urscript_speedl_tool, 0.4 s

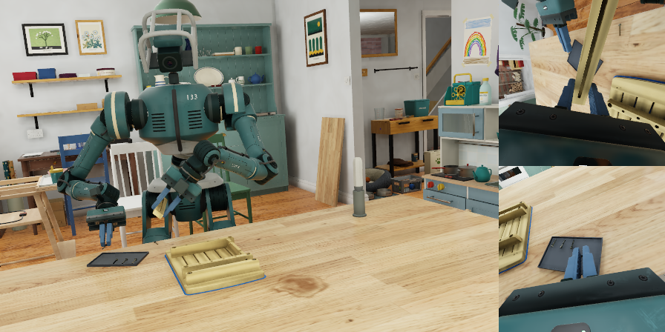R -454 397 1250, 18 50 -85, -98 3 -19, 6. L -279 308 1233, -70 71 -8, 71 70 9, 27. Base. Camera 447, -1 16 99, 100 8 0

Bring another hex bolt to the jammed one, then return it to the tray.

speedl(in_tool([-0.017, 0.001, 0.009, -0.03, 0.01, -0.06]), a=5) # right
rq_move(255) # right
speedl(in_tool([0.000, 0.000, 0.000, 0.00, 0.00, 0.00]), a=5) # left
rq_move(254) # left
set_base([0.000, 0.000, 0.000])
